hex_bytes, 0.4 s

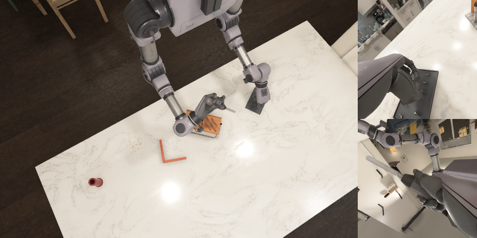R 201 940 350, 87 -49 -12, 11 -4 99, 0, tips 63 97 79, 21 36 79, 5 30 64, -10 29 62, -28 42 72. L 444 1336 501, 0 100 -1, -28 1 96, 1, tips 15 -35 109, 22 -58 110, 5 -44 74, -11 -40 66, -27 -38 60. Base. Camera 1358, 0 96 29, 100 0 0

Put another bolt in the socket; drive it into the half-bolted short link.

800800800800800800FFF80080080080080080080080080080080080080080080085E81B8D57FF8007D5FD5800800800800800800800800800800800800800800800800800800
